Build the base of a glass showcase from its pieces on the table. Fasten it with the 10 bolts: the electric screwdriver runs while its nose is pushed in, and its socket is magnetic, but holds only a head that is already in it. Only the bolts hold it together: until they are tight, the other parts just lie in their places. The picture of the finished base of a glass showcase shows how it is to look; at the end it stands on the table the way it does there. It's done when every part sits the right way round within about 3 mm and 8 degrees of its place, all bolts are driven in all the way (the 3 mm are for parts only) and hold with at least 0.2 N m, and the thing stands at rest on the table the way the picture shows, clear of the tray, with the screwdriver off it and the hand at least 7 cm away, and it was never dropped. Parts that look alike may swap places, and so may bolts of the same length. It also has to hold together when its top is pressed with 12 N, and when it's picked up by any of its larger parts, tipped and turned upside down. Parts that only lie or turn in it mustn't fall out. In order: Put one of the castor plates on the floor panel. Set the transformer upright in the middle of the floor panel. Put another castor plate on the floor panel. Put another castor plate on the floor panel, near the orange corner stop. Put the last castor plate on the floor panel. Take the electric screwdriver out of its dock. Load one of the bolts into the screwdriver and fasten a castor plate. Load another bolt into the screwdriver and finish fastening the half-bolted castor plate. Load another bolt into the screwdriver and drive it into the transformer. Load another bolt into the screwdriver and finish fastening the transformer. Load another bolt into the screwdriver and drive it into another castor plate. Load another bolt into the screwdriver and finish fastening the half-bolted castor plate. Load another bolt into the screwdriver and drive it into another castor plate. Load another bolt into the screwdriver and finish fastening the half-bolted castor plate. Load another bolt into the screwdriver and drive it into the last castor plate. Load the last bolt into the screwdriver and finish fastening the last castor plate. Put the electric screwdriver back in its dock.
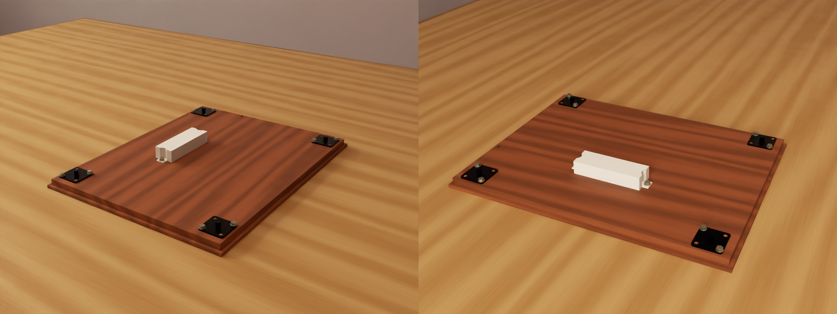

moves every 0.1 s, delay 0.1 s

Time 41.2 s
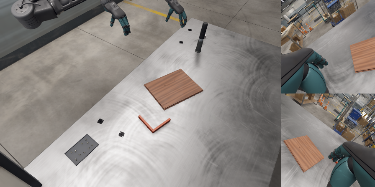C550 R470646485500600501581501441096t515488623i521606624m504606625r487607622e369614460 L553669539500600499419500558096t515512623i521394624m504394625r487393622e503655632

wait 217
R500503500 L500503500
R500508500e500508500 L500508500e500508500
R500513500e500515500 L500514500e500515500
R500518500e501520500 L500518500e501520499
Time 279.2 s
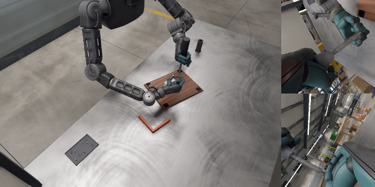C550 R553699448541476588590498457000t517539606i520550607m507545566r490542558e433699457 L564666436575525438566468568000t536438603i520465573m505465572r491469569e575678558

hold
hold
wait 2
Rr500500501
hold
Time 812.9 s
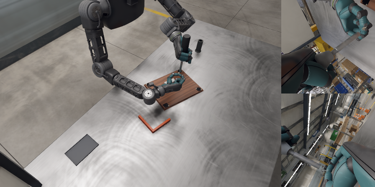C550 R553697450542476588590498457000t518539606i519551607m506545562r490543555e440706472 L567662439589521459545470584000t536435602i519465572m506466571r491470568e573675552

L498502499500505501500
L498505499501508501500
L498506500501509501500
R500499500 L498505500500508501500
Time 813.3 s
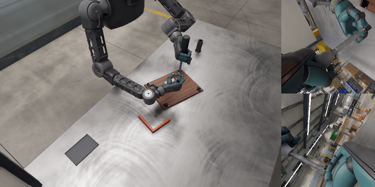C550 R553697450542476588590498457000t518539606i519551607m506545562r490543555e440706472 L566663439585521452552470580000t536435602i519465572m506466571r491470568e574675554

L498502500500505501500
hold
hold
hold
hold
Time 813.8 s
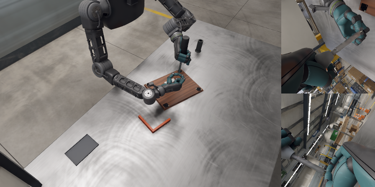C550 R553696450542476588590498457000t518539606i519551607m506545562r490543555e440706472 L565664439582521447557471577000t536435602i519465572m506466571r491470568e576675557

hold
Lt498495496m500490483
hold
L500501499
L500502499
L500503499
L500503500t498495498i502491485
L500502500
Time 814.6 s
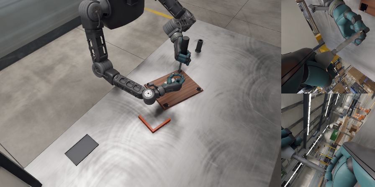C550 R553697450542476588590498457000t518539606i519551607m506545562r490543555e440706472 L565665438582521447557471577000t537434601i519465572m505466571r491470568e576676557

Lr498488481
hold
hold
hold
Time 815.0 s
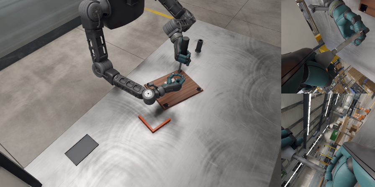C550 R553697450542476588590498457000t518539606i519551607m506545562r490543555e440706472 L565665438582521447557471577000t537435602i520465572m505466571r491470567e576676557

Lt497495497r499488481
L500498500
L499497500500501500500
L499497499500503500500
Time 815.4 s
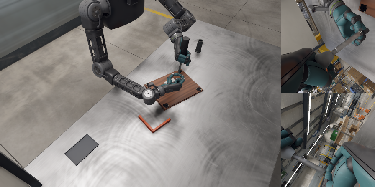C550 R553697450542476588590498457000t517539606i519551607m506545562r490543555e440706472 L565665438582522447557471577000t537435602i520465572m505466571r491470567e576676557

L499498498500505500500
L499499498
L500500499500502500500r500488481
Rt500505498 L500501500
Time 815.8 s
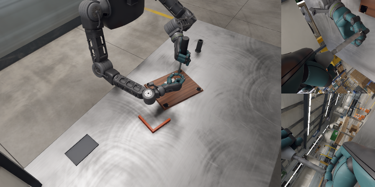C550 R553696450542476588590498457000t518539606i519551607m506545562r490543555e440706472 L564665438580521443560470574000t537435602i520465572m505466571r491470567e577675558

L500501500
hold
hold
hold
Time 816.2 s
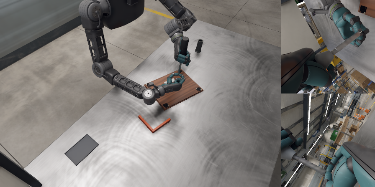C550 R553697450542476588590498457000t518539606i519551608m506545562r490543555e440706472 L564666438579521443561470573000t537435602i520465572m505466571r491470568e577675558

hold
L500500500
Rt501504498i501496497
Rt501503498
R501500499i501497498m500500501
R501501500t500503499r500500501
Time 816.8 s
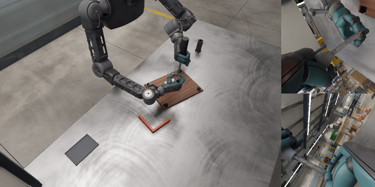C550 R553697450542476588590498457000t518539606i519551607m506545562r490543555e440706472 L564666438579521443561470573000t537435602i520465572m505466571r491470568e577675558

Rm500500502 Lr499488481
R500502500t500502499r500499502
R500503499m500499501 Lm501490483
R500505500i500498498m500499501
